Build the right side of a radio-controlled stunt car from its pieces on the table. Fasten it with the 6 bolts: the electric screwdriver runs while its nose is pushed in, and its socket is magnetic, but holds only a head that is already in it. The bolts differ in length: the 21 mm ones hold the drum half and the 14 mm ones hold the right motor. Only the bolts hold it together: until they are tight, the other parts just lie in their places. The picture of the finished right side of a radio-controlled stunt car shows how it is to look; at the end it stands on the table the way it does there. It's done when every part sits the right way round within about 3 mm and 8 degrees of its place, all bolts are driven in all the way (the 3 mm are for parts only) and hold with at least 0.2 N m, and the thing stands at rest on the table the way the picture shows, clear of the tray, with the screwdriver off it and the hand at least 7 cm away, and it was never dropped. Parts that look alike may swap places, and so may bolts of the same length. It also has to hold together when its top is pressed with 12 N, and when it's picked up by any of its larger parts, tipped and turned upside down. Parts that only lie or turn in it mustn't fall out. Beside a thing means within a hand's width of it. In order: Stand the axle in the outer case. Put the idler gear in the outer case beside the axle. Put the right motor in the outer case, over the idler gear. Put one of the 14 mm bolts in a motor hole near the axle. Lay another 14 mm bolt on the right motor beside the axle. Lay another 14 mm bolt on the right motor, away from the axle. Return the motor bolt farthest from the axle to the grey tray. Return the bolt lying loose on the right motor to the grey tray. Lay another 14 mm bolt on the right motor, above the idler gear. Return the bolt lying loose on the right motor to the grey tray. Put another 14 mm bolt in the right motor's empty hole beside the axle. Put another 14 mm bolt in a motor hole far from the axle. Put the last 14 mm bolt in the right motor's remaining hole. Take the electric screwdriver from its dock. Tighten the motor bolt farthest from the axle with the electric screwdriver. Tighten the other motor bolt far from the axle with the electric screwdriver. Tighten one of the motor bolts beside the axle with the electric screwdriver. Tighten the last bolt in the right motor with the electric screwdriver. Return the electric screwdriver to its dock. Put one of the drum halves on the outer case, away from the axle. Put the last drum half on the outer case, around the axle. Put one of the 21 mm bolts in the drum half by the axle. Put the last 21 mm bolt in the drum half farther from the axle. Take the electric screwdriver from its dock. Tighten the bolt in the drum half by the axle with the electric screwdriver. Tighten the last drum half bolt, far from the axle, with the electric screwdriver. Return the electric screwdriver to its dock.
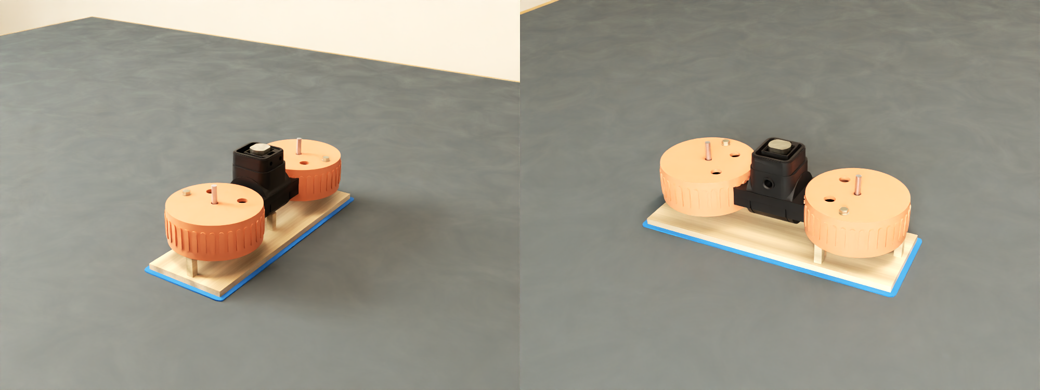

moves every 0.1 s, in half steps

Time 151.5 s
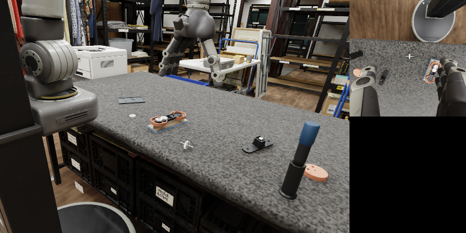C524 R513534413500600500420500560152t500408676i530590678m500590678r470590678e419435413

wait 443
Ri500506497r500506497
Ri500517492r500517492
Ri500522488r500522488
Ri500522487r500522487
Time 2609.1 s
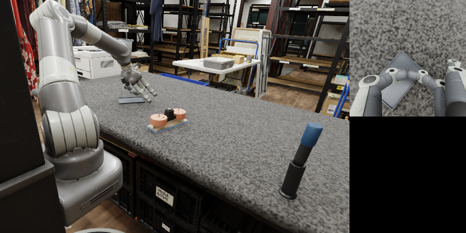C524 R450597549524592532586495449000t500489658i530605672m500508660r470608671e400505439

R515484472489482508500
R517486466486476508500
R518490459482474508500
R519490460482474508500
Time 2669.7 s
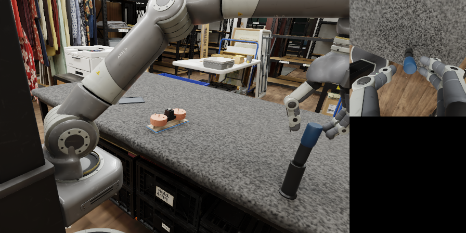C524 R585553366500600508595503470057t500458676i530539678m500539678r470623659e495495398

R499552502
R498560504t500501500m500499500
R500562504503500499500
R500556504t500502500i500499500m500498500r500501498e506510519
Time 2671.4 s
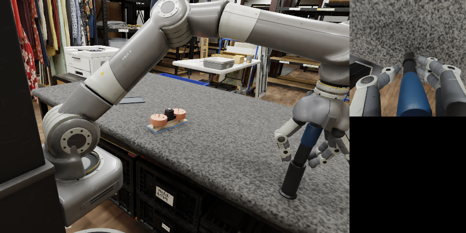C524 R585575368500600509595503470041t500467676i530531678m500531678r470624658e497499405

Rt500504500i500496500m500495500
Rt500505498m500496499r500499500
Rt500512497i500491498m500491498r500496503
Rt500516495i500488497m500489497r500493506
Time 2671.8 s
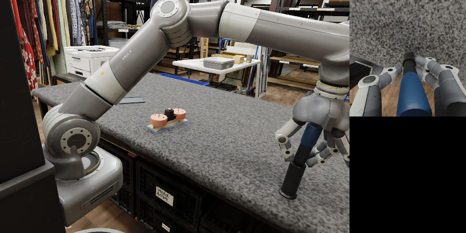C524 R585575368500600509595502470026t500475674i530525677m500525677r470618663e497499405

Rt500520493i500484495m500485495r500494505
Rt500518492i500486495m500483494r500495504
Rt500519492i500487496m500479493r500495504
Ri500490497m500478493r500495503
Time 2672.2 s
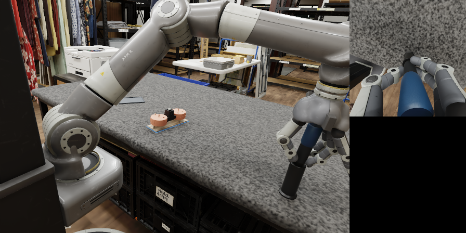C524 R585575368500600509595502470019t500482672i530514674m500524677r470611669e497499405

Rt500519493
Ri500491497m500477492r500499500
Rt500519492i500490497m500476492
Rt500520491
Ri500489496m500475491
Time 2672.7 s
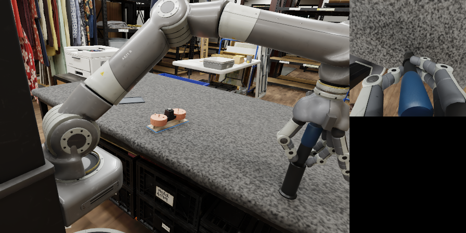C524 R585575368500600509595502470018t500482673i530514675m500524678r470602674e497499405

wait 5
R500498500
R500492500
R499484502
R499472502498500499500
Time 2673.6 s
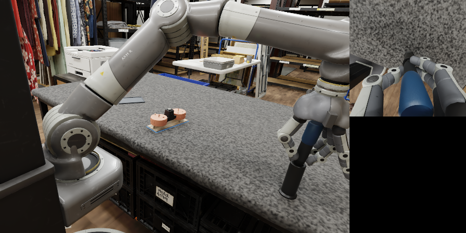C524 R585573368500600508595502470018t500482673i530514675m500524678r470602674e496499405

R499458502496500498500
R496448503496500500500r500506496
R496438503494500499500m500475490
R498434504495500497500t500520492
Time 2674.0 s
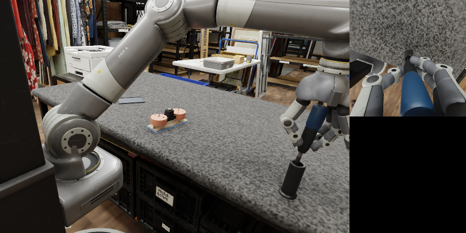C524 R585561369502600504595500470018t500482673i530514675m500524678r470603674e493496405

R499430502496498498500e492492493
R500432500
R500440500497500501500t500520491
R500450500
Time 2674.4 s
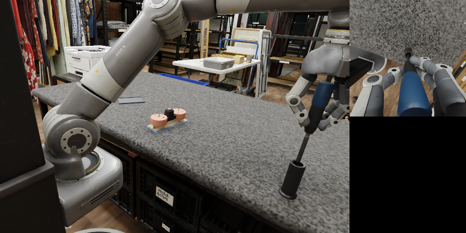C524 R585547369502600502596498471018t500482674i530514675m500524678r470603673e492494402

R500466500
R501480498i500490496
R502490501
hold
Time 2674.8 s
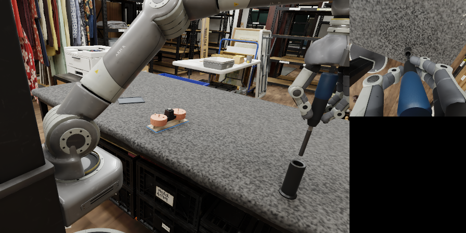C524 R585543369502600502596499471018t500482674i530514675m500524678r470603673e493494400

R500498500
hold
hold
Rm500474490
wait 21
Rm500474489
hold
Ri500491497
hold
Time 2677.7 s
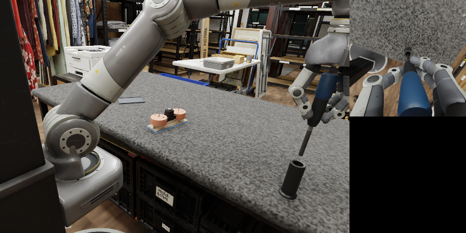C524 R585543369502600502596499471018t500482674i530514675m500524678r470603673e493494400

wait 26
Rm500473489
hold
hold
hold
hold
hold
hold
hold
hold
hold
hold
hold
hold
hold
hold
hold
Rt500519491
hold
hold
hold
hold
hold
hold
Rm500473488
hold
hold
hold
hold
hold
hold
hold
hold
hold
hold
hold
hold
hold
hold
hold
hold
hold
hold
hold
hold
hold
hold
Rt500519492
hold
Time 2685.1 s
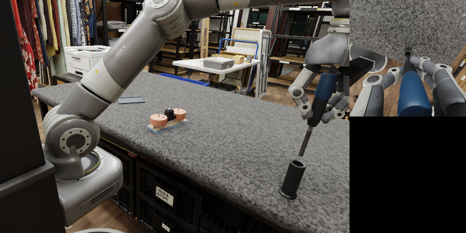C524 R585543369502600502596499471018t500482674i530514675m500524678r470603673e493494400

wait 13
Rt500520491
hold
hold
hold
hold
hold
hold
hold
hold
hold
R496498503
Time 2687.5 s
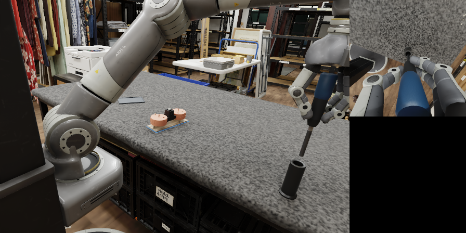C524 R585543369502600502596499471018t500482674i530513675m500523678r470603673e493494400

R493498508501498498500
R489496517503494499500
R481494531503490499500
R473490545503486499500
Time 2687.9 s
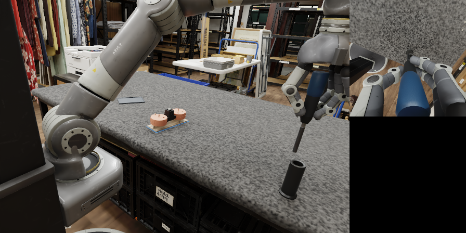C524 R582543374503600504597498476018t500482674i530513675m500523678r470603673e489492402

R463486559504484500500
R455486569505480498500e444474519
R450490578505476498500
R449494581504474500500
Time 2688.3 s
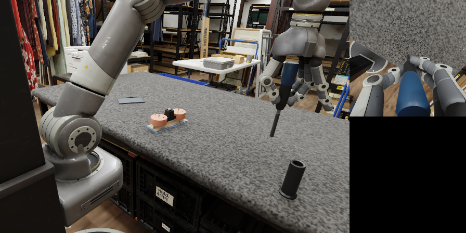C524 R572541390503600508600498492018t500482674i530513675m500523678r470603673e476486406

R446496582506476501500
R447500585508476502500
R446500587506474501500
R446502587506474501500
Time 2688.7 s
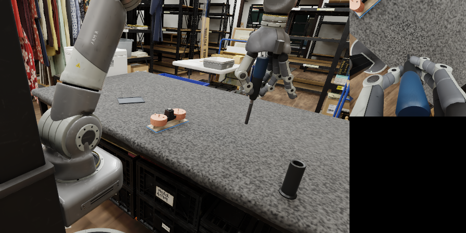C524 R560541409501599513599498512018t500482674i530513675m500523678r470603673e463480404

R447504588508476502500e457486495
R450506587508476502500
R449506588505476503500
R447506588505474503500
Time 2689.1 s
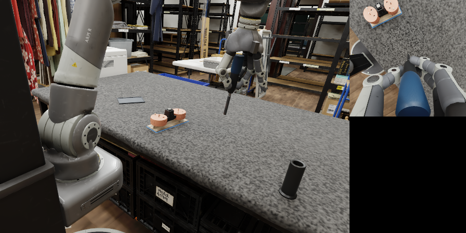C524 R549543428497599517595498530018t500482674i530513675m500523678r470603673e454477403

R448508586508474502500
R449510584508476502500
R449512581507476504500t500521491i500490497m500472488
R449516581505476503500e489504517
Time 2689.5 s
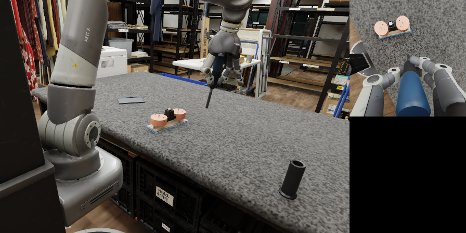C524 R537546447491598520588498548018t500482674i530513676m500523678r470603673e450476402

R449522581505476503500
R450524580507476504500
R457526570507478504500
R463528559505482503500i500491496
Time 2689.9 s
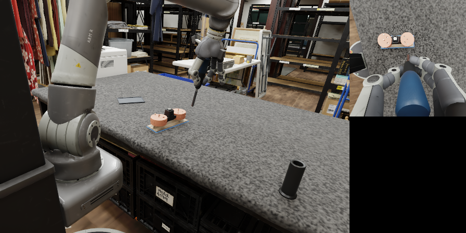C524 R527552464485596522578498562018t500482674i530513676m500523678r470603673e448477406

R469528549504486502500
R476526535504490502500
R487524520502494501500
R492522510
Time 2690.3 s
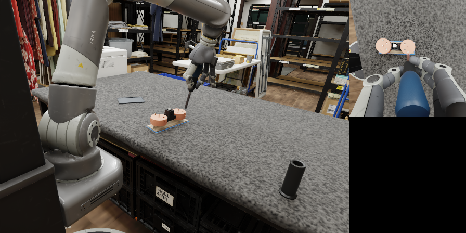C524 R522558471483596522574498568018t500482674i530513676m500523678r470603673e448478410

R495518504
R500512500
R500506500
R500502500
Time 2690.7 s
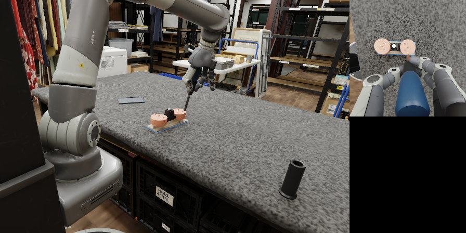C524 R522561471483596522574498567018t500482674i530513676m500523678r470603673e448479410

hold
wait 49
R497500501
R496500503501500503500
R494500506
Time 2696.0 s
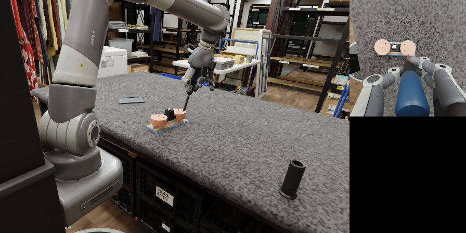C524 R521561472482596522574498567018t500482674i530513676m500523678r470603673e448479411

R494500506501500503500
R494502503
R496502503499500502500
R497502501
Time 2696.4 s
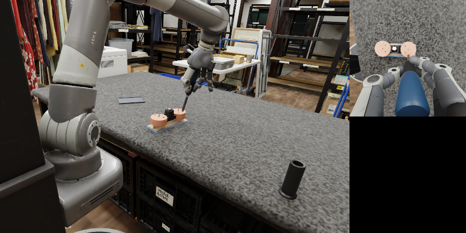C524 R520562473480596522574500567018t500482674i530513676m500523678r470603673e448479412

hold
hold
R500500500
R499500502
hold
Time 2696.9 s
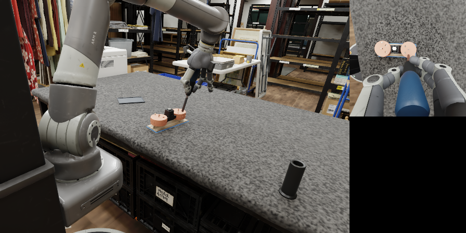C524 R520563473480596522574500567018t500482674i530513676m500523678r470603673e448479412

R499498502
R499498502
R496498503
R495498504497500496500
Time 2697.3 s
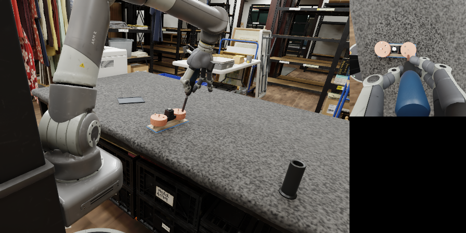C524 R520563473480596522574500567018t500482674i530513676m500523678r470603673e448479412

R490496510493500492500i500490496
R484494516486500488500e475502512
R480494521481500485500
R478494524480500482500
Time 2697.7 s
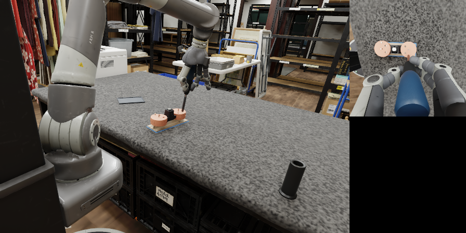C524 R517561476489599513574500567018t500482674i530513676m500523678r470603673e443479414

R481496517484500484500
R489496512488498489500
R496498507494498494500
Rt500522490
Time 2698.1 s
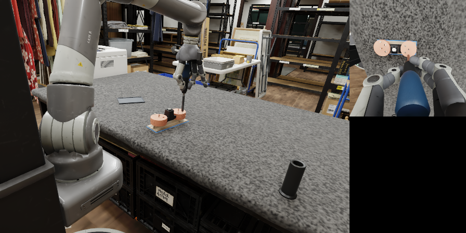C524 R515561479498600503574499568018t500482674i530513676m500523678r470603673e439480416

hold
hold
hold
hold
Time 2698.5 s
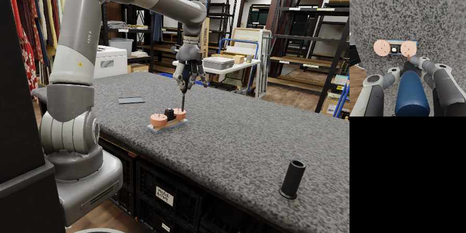C524 R515561479498600503573499568018t500482674i530513676m500523678r470603673e439480416

hold
hold
hold
hold
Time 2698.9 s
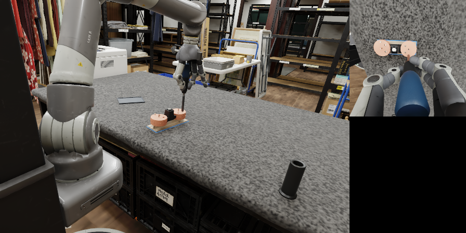C524 R515561479498600503573499568018t500482674i530513676m500523678r470603673e439480416

hold
hold
hold
hold
